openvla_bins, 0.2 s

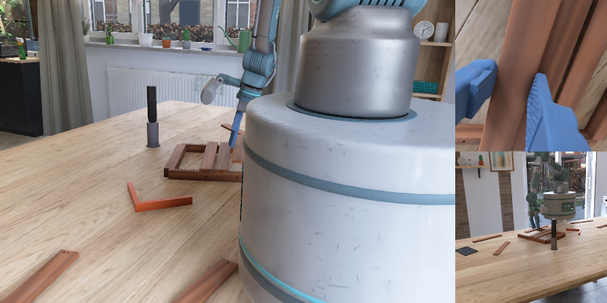R 21 -25 1128, -27 91 32, -96 -27 -4, 33. Base. Camera 405, 3 -95 -32

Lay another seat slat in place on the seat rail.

128 134 130 128 128 128 0 128 128 128
